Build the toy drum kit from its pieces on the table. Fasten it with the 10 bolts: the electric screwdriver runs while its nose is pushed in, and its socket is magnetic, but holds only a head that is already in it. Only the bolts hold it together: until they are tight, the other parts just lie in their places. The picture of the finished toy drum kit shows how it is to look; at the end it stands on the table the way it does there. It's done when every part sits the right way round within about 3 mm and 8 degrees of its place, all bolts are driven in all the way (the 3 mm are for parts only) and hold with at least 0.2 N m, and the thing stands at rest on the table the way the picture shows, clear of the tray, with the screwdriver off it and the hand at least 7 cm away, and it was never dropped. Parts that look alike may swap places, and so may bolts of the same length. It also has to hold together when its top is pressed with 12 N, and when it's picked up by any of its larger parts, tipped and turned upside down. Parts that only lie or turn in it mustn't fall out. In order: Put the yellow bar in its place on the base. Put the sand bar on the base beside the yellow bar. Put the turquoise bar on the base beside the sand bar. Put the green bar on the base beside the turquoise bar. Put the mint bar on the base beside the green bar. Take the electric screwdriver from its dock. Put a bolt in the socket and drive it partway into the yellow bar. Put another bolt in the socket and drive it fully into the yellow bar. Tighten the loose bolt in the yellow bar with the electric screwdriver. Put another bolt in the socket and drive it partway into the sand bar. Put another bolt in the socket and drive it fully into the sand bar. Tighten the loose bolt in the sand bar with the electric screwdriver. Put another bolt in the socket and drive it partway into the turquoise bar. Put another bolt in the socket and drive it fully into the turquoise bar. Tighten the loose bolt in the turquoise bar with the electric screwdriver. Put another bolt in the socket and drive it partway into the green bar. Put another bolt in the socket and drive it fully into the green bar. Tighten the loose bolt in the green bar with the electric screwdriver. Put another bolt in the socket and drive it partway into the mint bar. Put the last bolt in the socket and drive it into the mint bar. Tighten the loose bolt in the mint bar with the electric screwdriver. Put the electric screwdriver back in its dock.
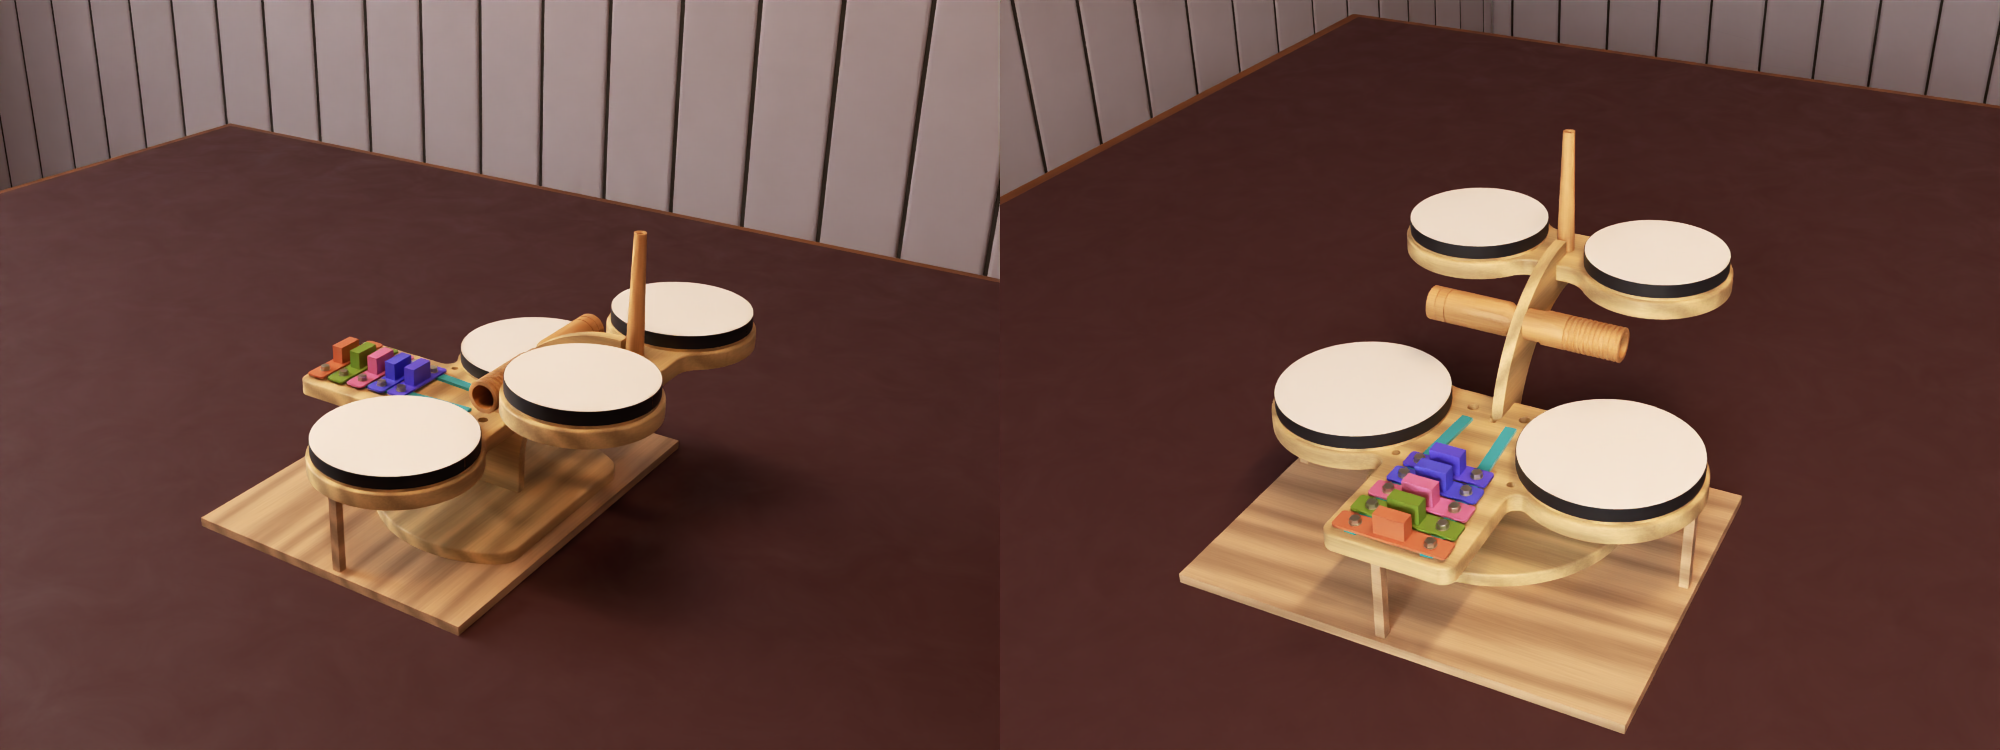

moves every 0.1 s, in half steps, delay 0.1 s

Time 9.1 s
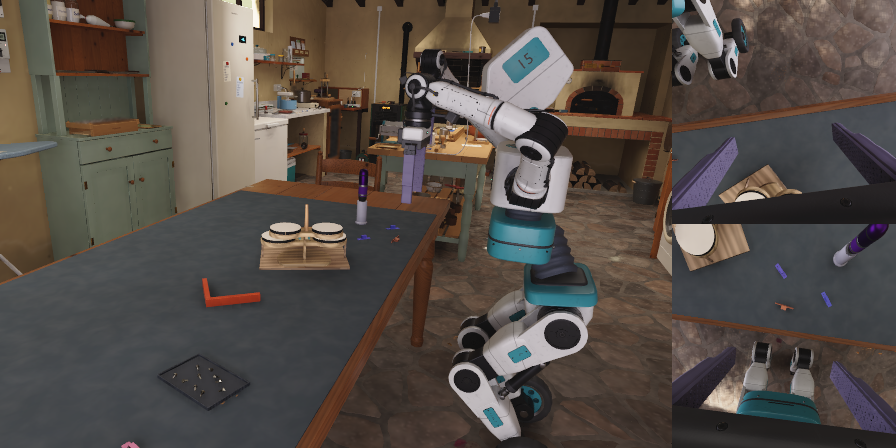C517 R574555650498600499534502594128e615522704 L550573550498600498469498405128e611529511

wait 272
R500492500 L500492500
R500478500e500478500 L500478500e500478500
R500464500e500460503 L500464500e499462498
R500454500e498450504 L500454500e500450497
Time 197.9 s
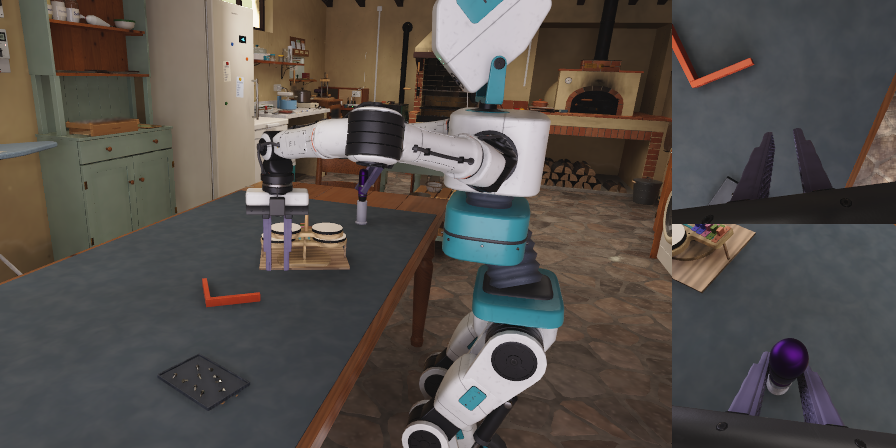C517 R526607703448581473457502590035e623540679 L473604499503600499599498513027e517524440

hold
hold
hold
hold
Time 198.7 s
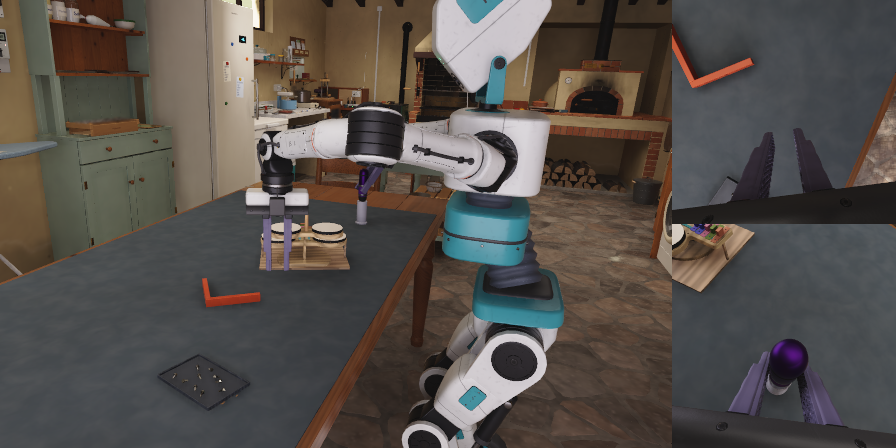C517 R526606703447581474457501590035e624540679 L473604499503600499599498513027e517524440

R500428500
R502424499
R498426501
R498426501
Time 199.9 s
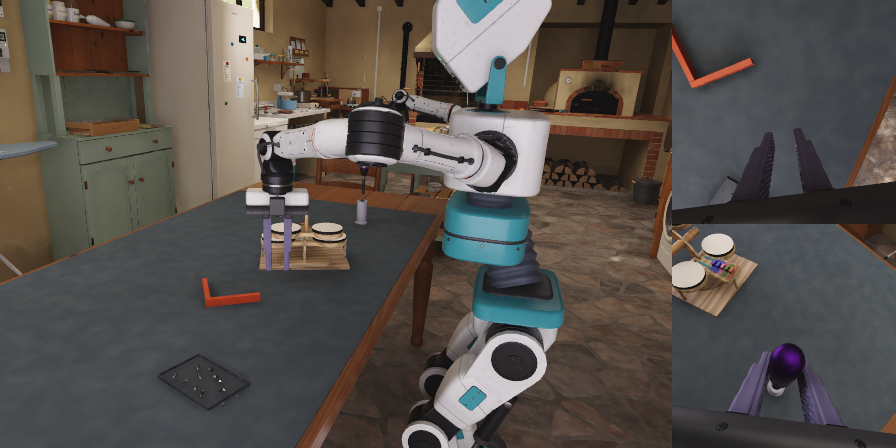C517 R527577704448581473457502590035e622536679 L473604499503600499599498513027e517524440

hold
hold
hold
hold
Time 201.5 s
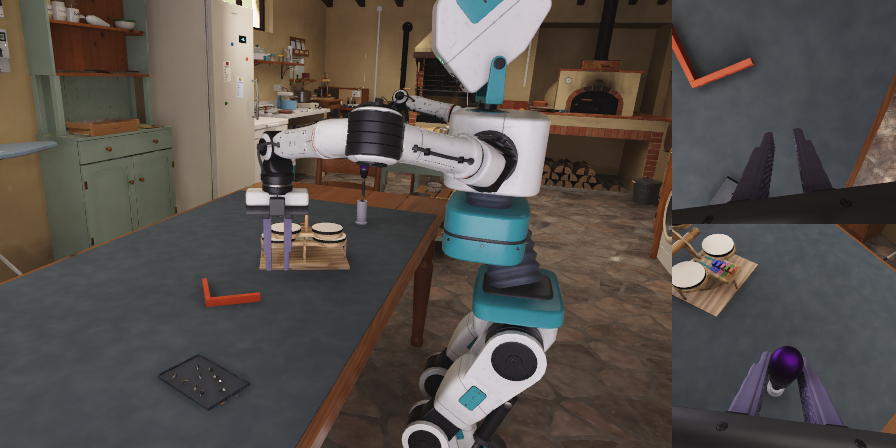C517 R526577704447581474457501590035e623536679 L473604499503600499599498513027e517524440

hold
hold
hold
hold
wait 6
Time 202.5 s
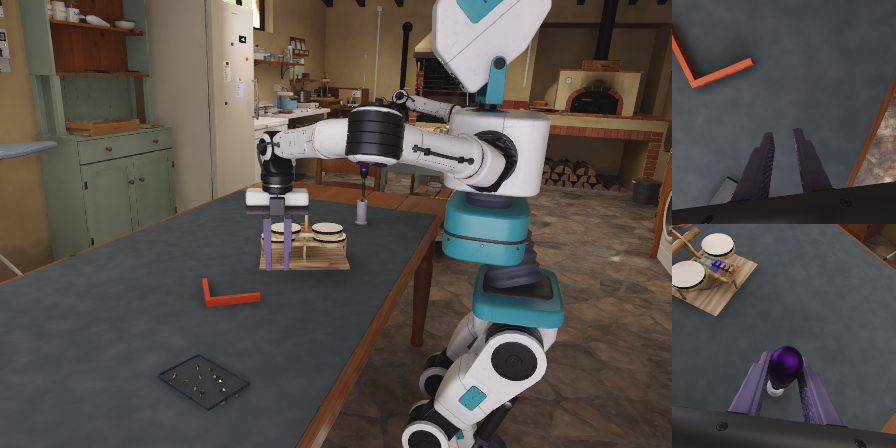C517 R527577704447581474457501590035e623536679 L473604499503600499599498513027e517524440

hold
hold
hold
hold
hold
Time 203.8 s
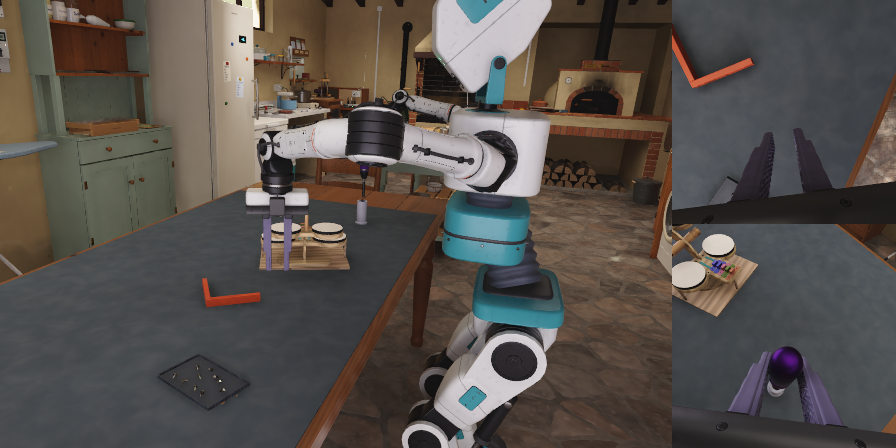C517 R526577704447581473456501590035e623536679 L473604499503600499599498513027e517524440

hold
hold
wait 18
R500494493502498499500
R499488481502498496500
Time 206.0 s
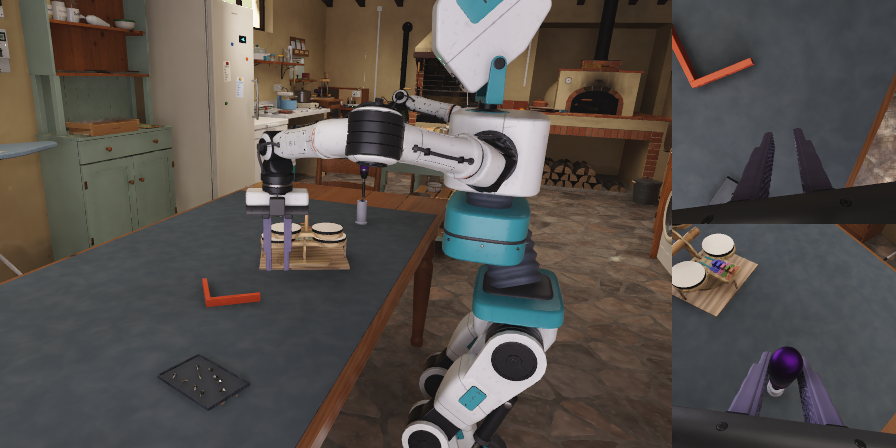C517 R527577703448581473456501590035e623536679 L473604499503600499599498513027e517524440

R496474461504494492500
R495462439506490488500
R493454423509486486500
R490450413510484483500
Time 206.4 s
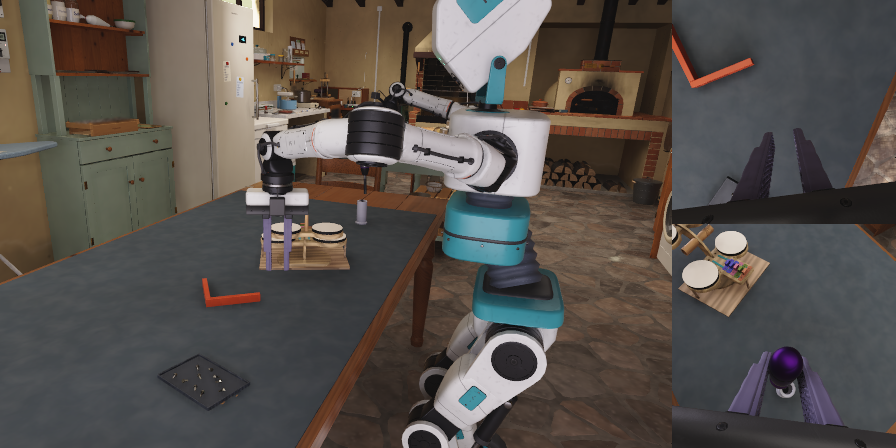C517 R525570691457586475450501587035e620533679 L473604499503600499599498513027e517524440

R491454407510484483500
R491458404508482484500
R492464402508482487500
R491468400509482488500e458464491
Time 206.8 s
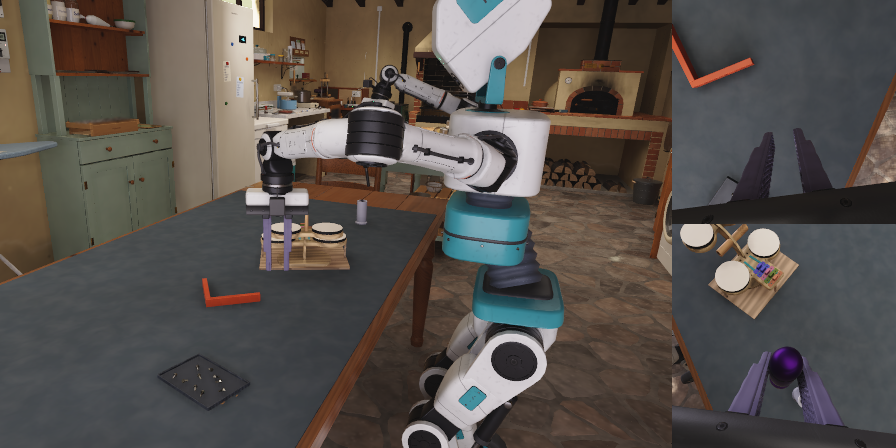C517 R523561670471593477440501580035e612527678 L473604499503600499599498513027e517524440

R488472400509482488500
R488476400507482490500
R487480398506482491500
R485484399505482494500
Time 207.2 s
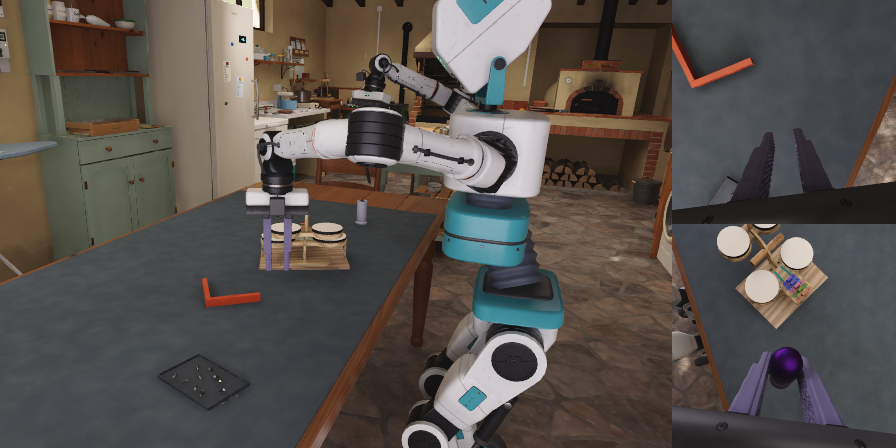C517 R520556648481596480430501571035e601520675 L473604499503600499599498513027e517524440

R486488396504482495500
R487492398503482498500
R486492396502482499500e451470474
R484494395500482500500
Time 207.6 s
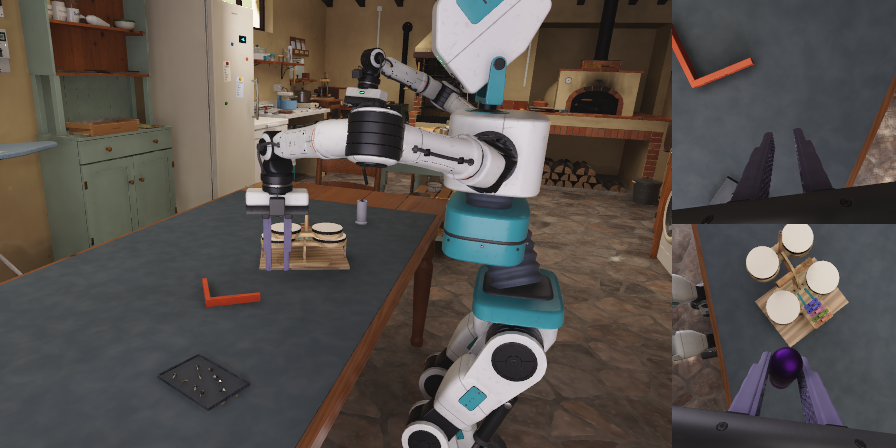C517 R517555626486597481420501561035e589514670 L473604499503600499599498513027e517524440

R484496395497482500500
R484500395496480501500
R484500395494482502500
R486500393494482505500
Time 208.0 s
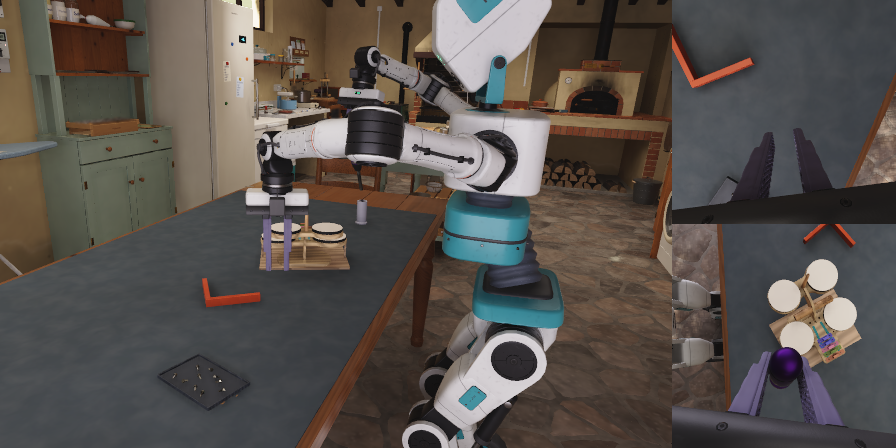C517 R513555602489597476413502549035e577510662 L473604499503600499599498513027e517524440

R486506393492482506500
R483510393489482506500
R483514393488482504500e453500460
R483518393486482505500
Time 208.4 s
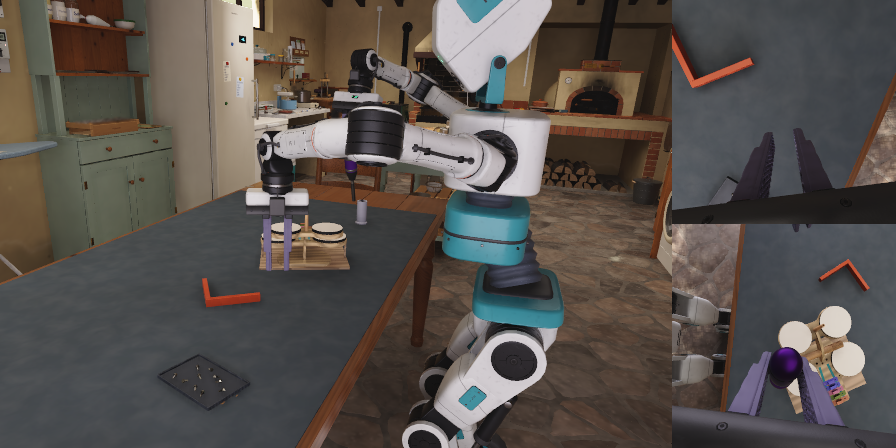C517 R510557582489595469407501538035e569510656 L473604499503600499599498513027e517524440

R484522395485482506500
R485528399482482506500
R484532400479484505500
R485536402479484505500
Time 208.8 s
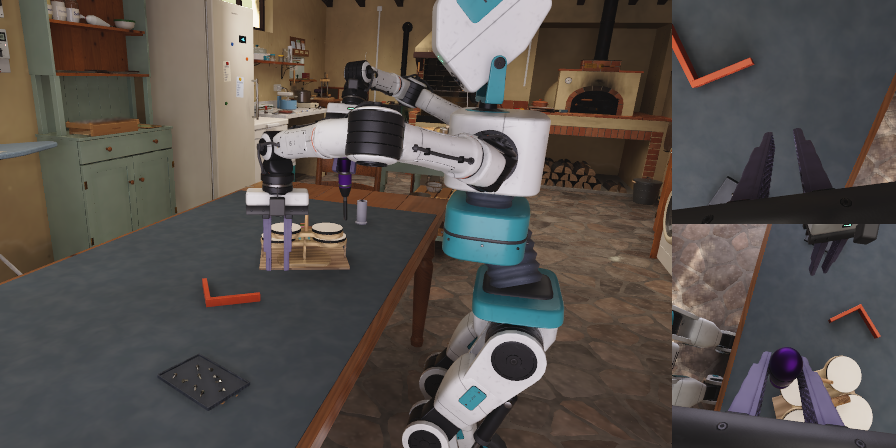C517 R507564556491589455403502523035e556515646 L473604499503600499599498513027e517524440

R487536405481486504500
R489536414481486504500
R488530434484490505500
R491520457488494504500
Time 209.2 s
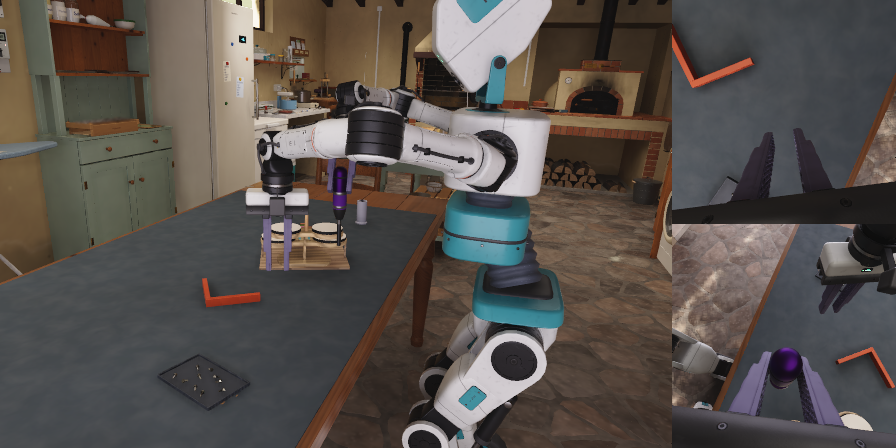C517 R504572537494582443401502513035e549523638 L473604499503600499599498513027e517524440

R496510478494496502500
hold
hold
hold
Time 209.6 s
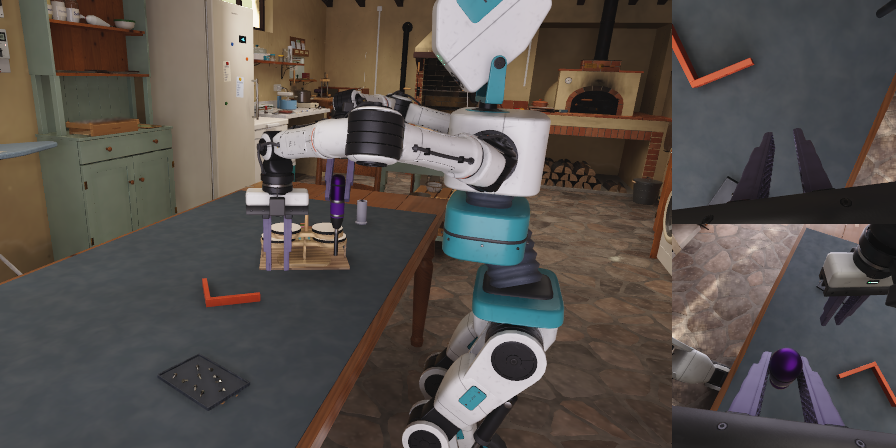C517 R504573535495580441401501511035e548525637 L473604499503600499599498513027e517524440

hold
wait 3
R500498500 L502500499 B509500503
R499498496 L504500495500498500500 B523500507
R497500492500498500500 L500502490 B537500511
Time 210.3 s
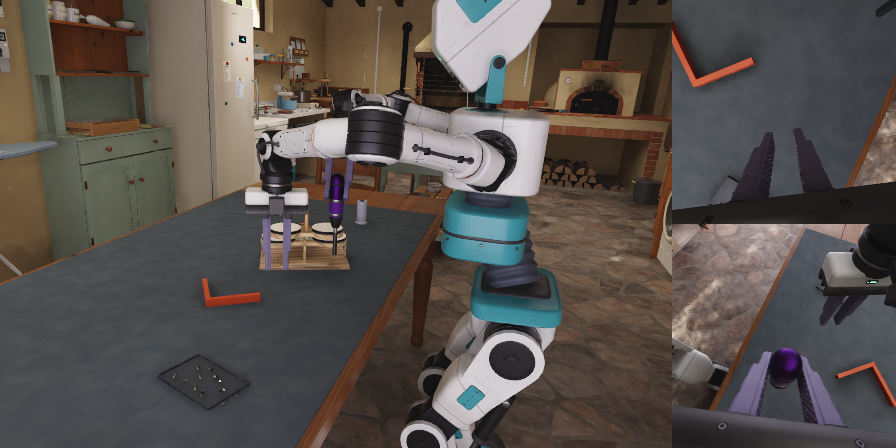C517 R500573534495580441401501510035e543525638 L470604498502600499599498514027e514524440

R496502491500496500500 L500504487499498498500 B543501512
R500498493 L503500490500498500500 B539501511
R502496499 L502498499 B525500507
R505496506498502501500 L500498507500502500500
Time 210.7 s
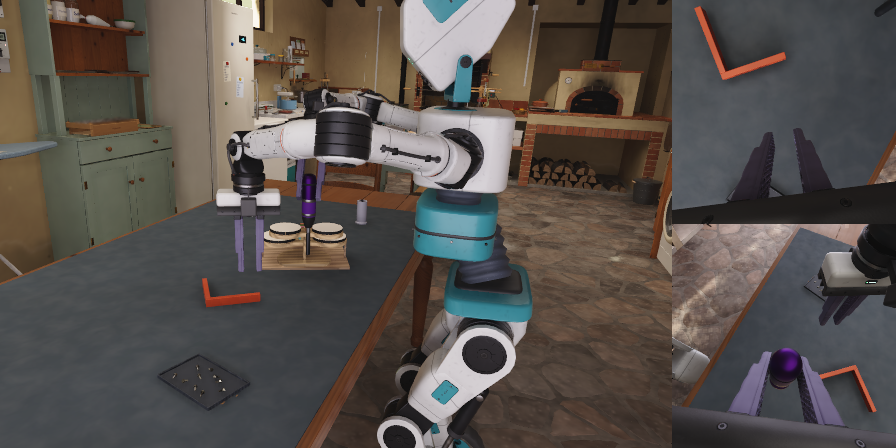C517 R484574535498580441400501505035e524525639 L456605497503600499598497519027e503524441

R506496511 L500496513
R504496509500502500500 L498496511
R498498504 L496500508500502500500
R497500502
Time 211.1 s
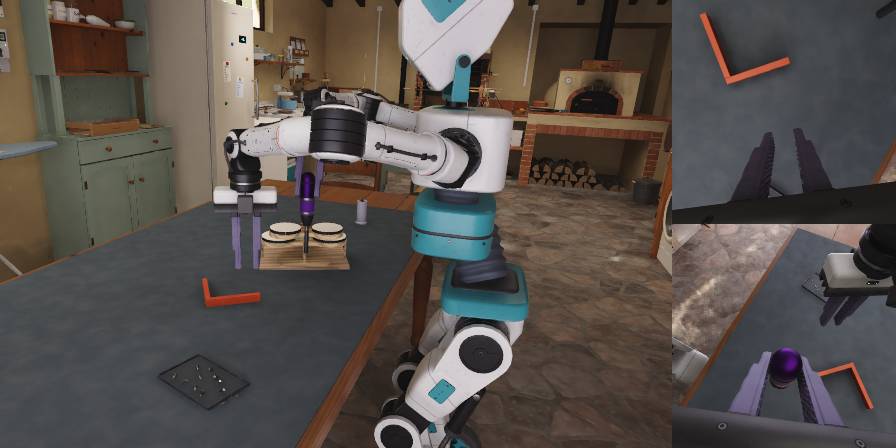C517 R485573536497580440400501507035e525525641 L456604499503600499598497517027e502524443

hold
hold
hold
hold
hold
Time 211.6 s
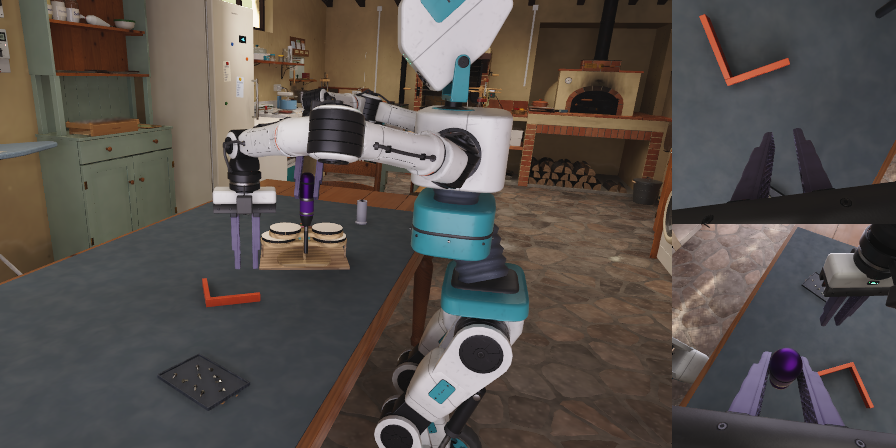C517 R485573536497580440400501507035e525525641 L456604500503600499599497517027e502524443

hold
hold
hold
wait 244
R500496500 L500502497500502500500
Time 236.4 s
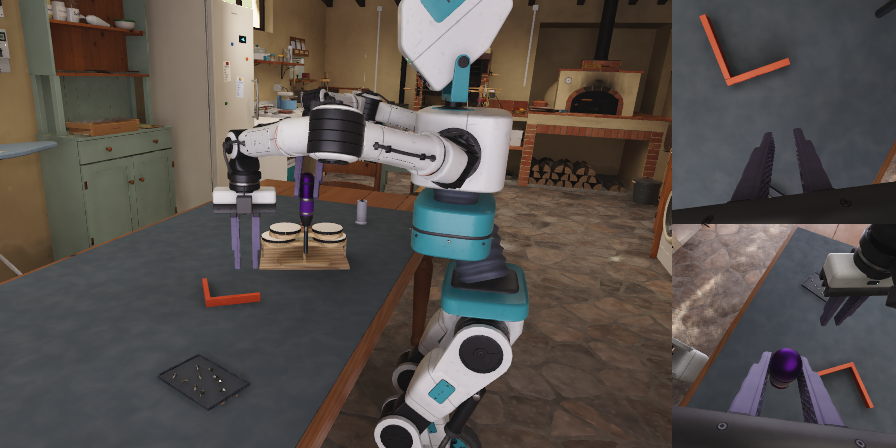C517 R485573536497580440400501507035e525525641 L456604500503600499599497517027e502524443

R501490502 L499506486500508500500
R501484502497500500500 L501512467502520499503
R500484500496502501500 L499520441504534499500
R498486501 L495528419506546501495
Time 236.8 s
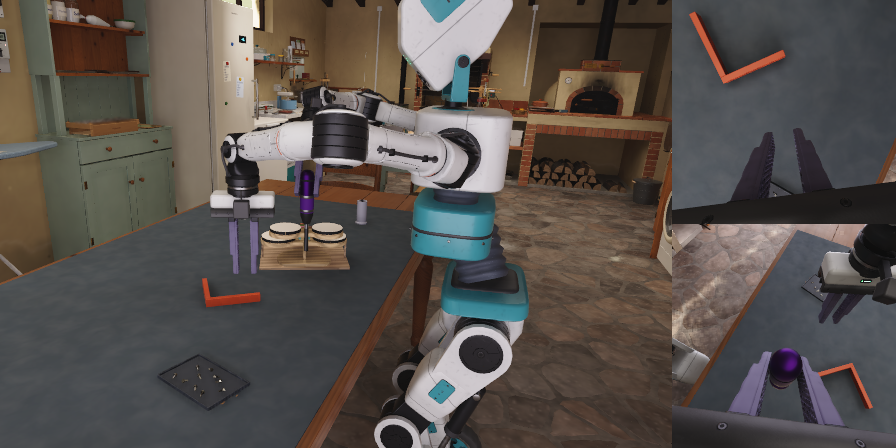C517 R485571537497579439400501507035e525525641 L456607492503600500600497502030e505527438

L494534405506556501500
L495536399503560500490
L492536399501560502500
L492536399500560503500e535518474
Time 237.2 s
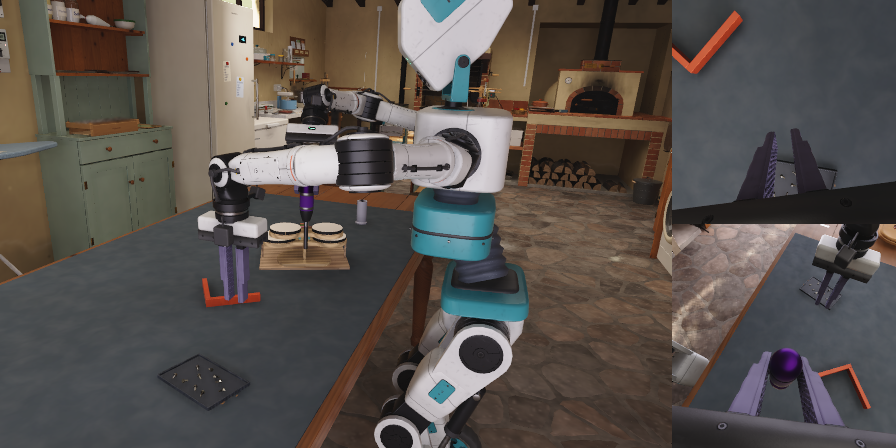C517 R485570537496579439400501507035e525525642 L454615471503600502591498460020e515534429

L492536399500560503500
L492536399498562504495
L496536396496562505500
L495534399495560504495
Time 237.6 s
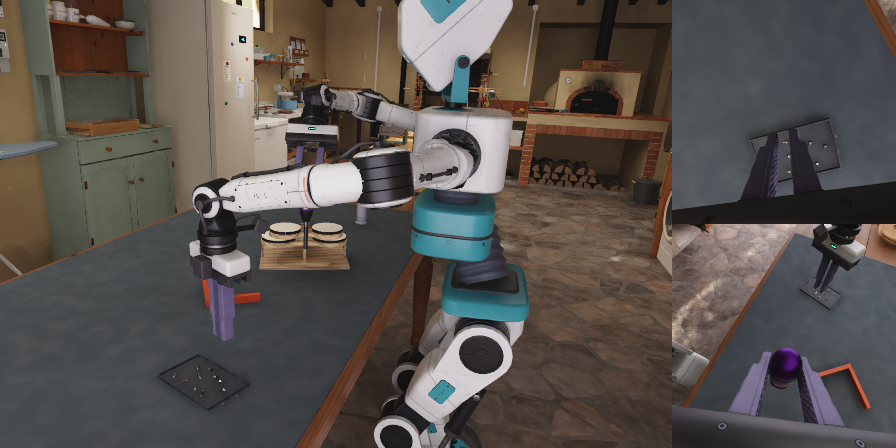C517 R485570537496579439400501507035e525525642 L452623448501600501564500423015e521538425

L495534409494554502500
L497534428494542502500
L497532460496524501500
L498526487
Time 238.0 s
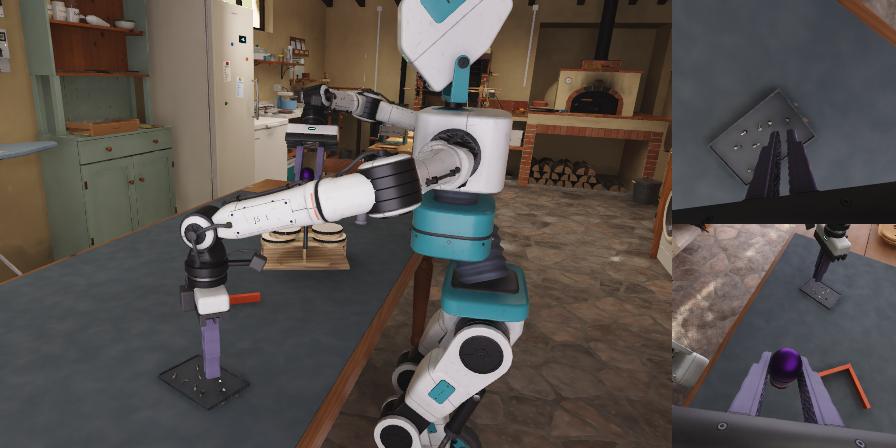C517 R485570537496579439400501507035e525525642 L451630433500600498538498407009e522540424

L497514500498502501500
hold
hold
hold
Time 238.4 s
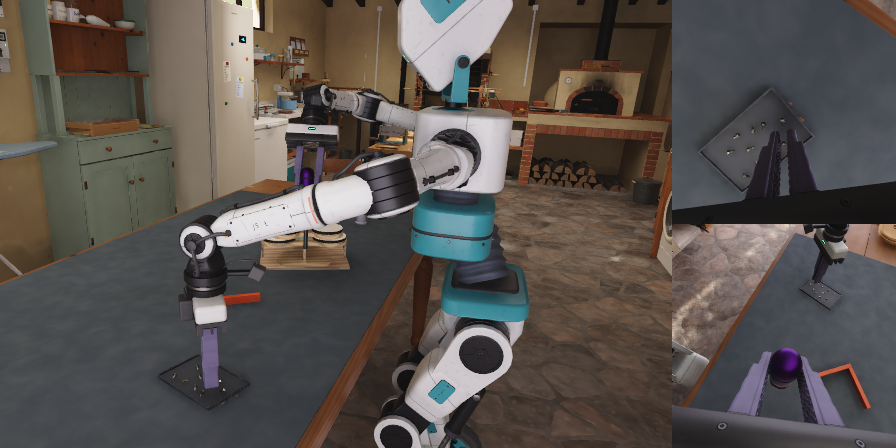C517 R485570537496579439400501507035e525525642 L451632432500600497537498407009e521540425

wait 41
L503504500500502500500
L506510501500508500500
L507516502500512500500
L506516501500512500500
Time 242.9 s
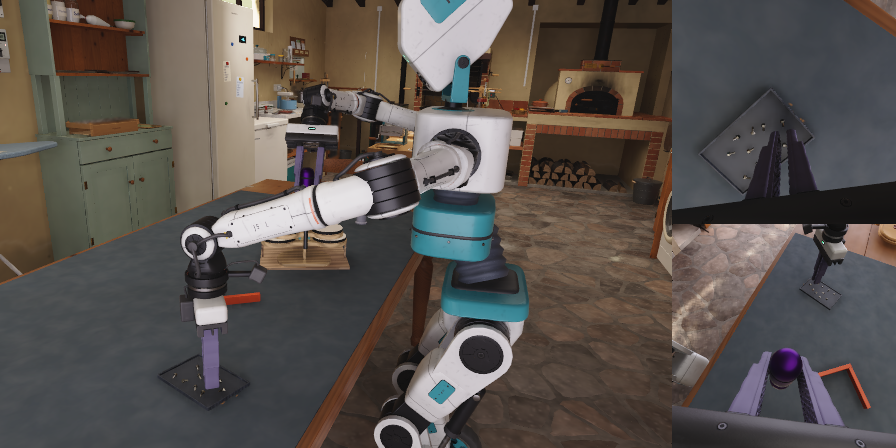C517 R485570537496579439400501507035e525525642 L451633433500600497535498406009e521540425

L503516500
L501512502500502500500
L501510502
L500508500
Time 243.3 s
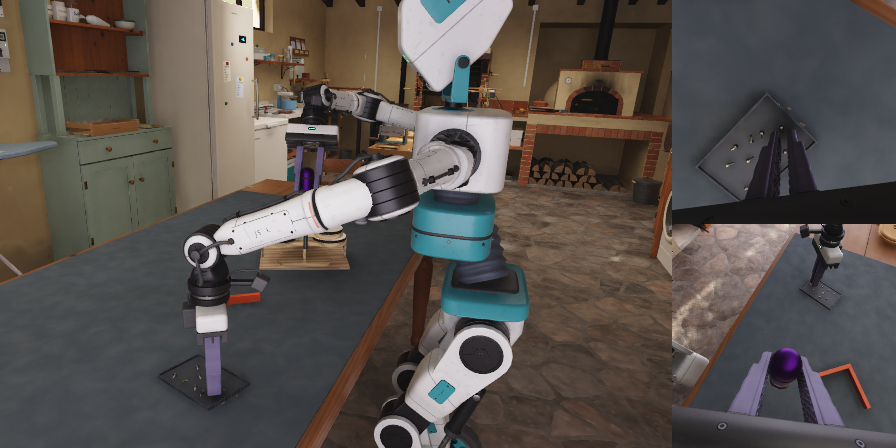C517 R485570537496579439400501507035e525525642 L452636433500600497529498404009e521541425

L500506500
hold
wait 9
L500502500500500500503
L500502500500500500503
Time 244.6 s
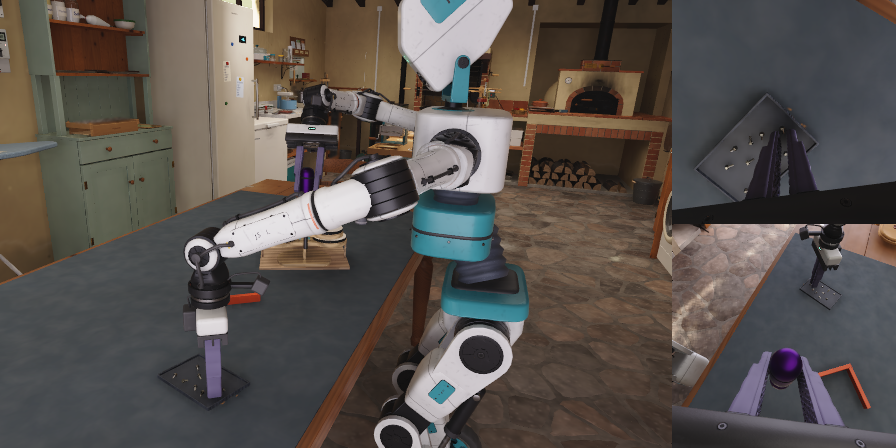C517 R485570537496579439400501507035e525525642 L452637433500600497529498404009e520541425

L500502500500500500497
hold
hold
hold
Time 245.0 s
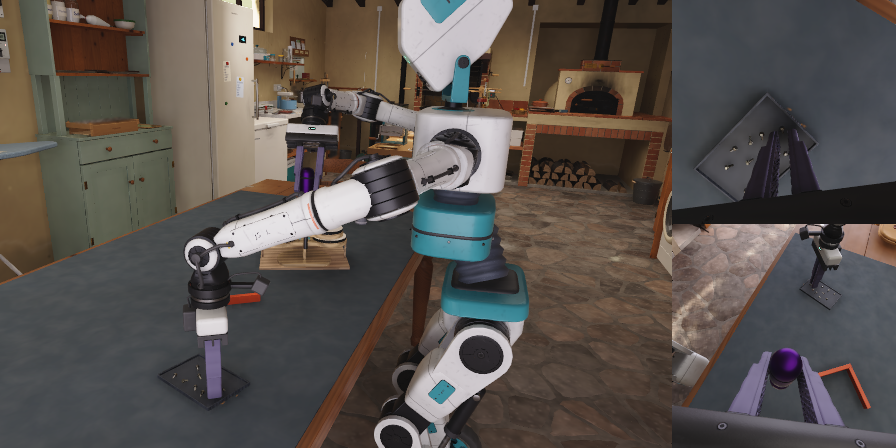C517 R485570537496579439400501507035e525525642 L452637433500600498529498404008e520541425

hold
hold
L500502500500500500495
hold
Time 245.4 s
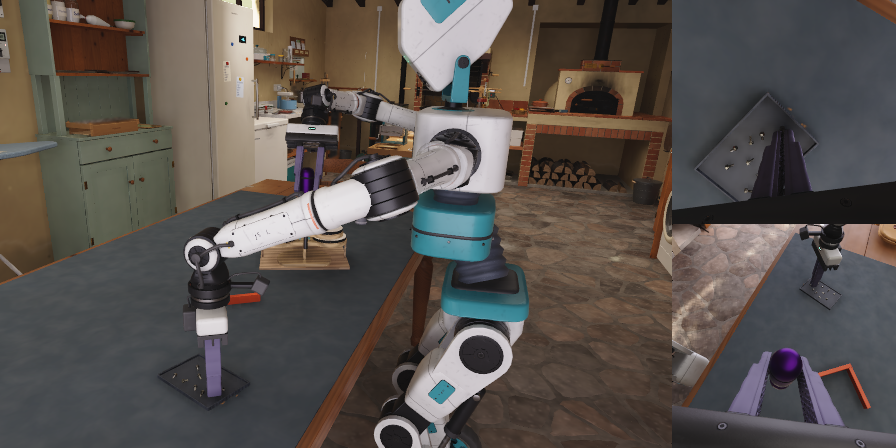C517 R485570537496579439400501507035e525525642 L452637433500600498529498404001e520541425

hold
hold
hold
hold
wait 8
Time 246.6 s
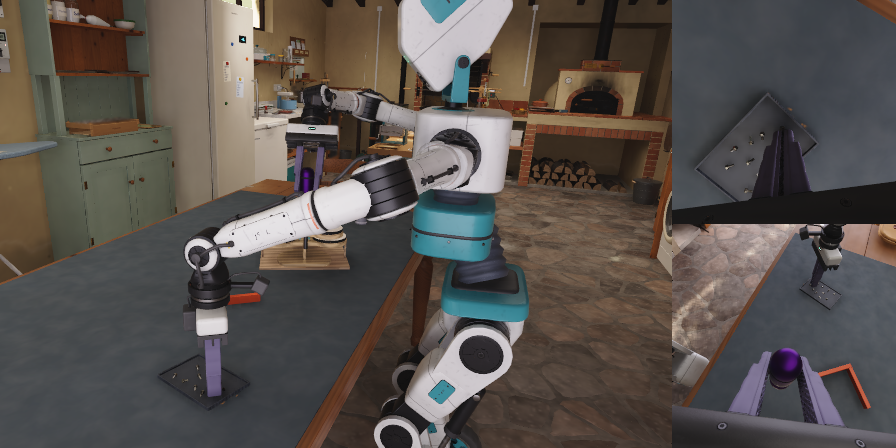C517 R485570537496579439400501507035e525525642 L452637433500600497529498404002e520541425

hold
hold
hold
hold
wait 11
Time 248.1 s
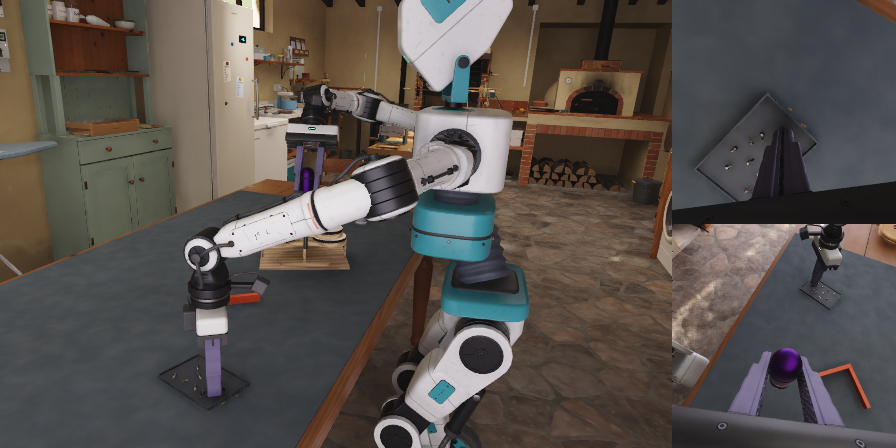C517 R485570537496579439400501507035e525525642 L452637433500600497529498404002e520541425

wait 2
R500498500500494500500 L502494499
R502498499500486500500 L502482499
R504498499499478498500 L505472516502498493500
R506498501499474498500 L512470543505496484500
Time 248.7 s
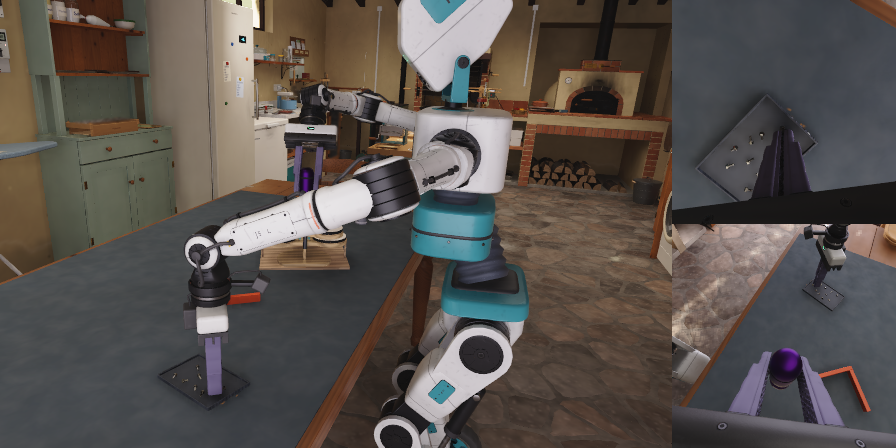C517 R485570537501579439400501500035e524527640 L452635433500600498529498404002e521540425

R504498502500470500500 L521474572508492474500
R503498500498470501500 L529482593511488467500
R504500499498470501500 L533486602513486463500
R503500500500468500500 L534488607514488462500
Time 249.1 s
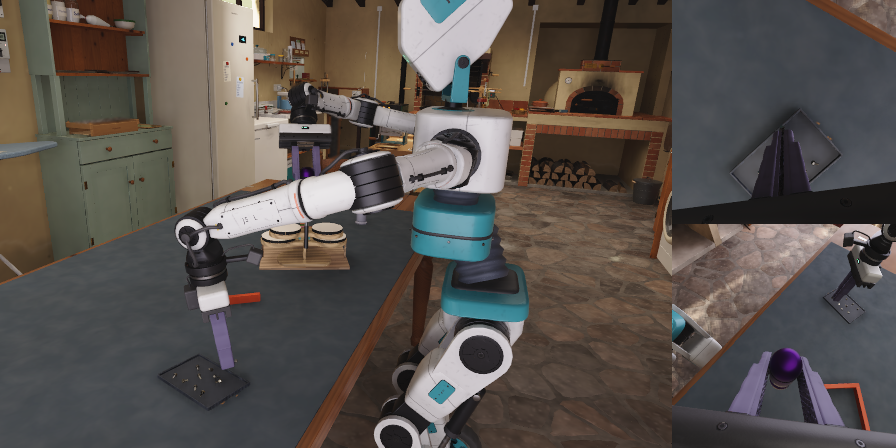C517 R486570537515579440402502478035e521530635 L457630450520598505536497407002e511539431

R503498500501472502500 L532486608517488463500
R503498500500478500500 L533486605518486464500e451506548
R501498502500486500500 L533484605517486465500
L531482606518486467500
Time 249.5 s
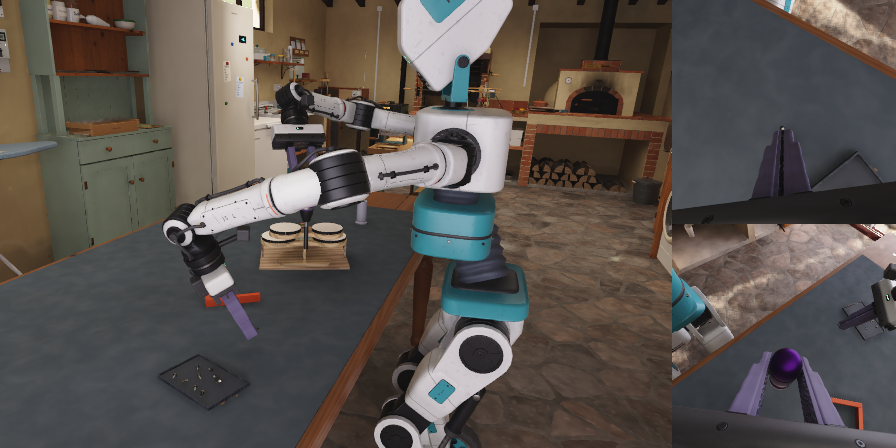C517 R486570537526579444409502459035e519530629 L464627473545587519544497410002e500541442

L531482606519488466500
L530480607521488465500
L530480607522486466500e472528543
L527480607521486467500
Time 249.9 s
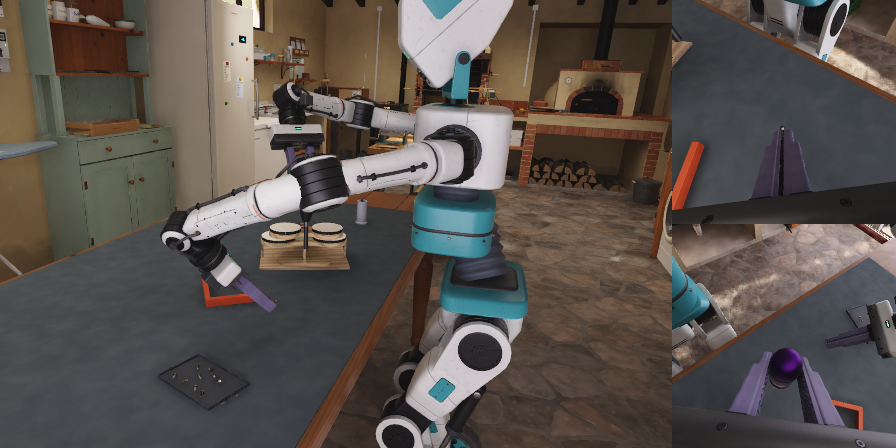C517 R486570537527579445409502458035e519531629 L471623497563569536552497414002e493547452

L524478607522486469500
L524476607523486468500
L524478604525486469500e498562531
L524480599523488471500e506572525
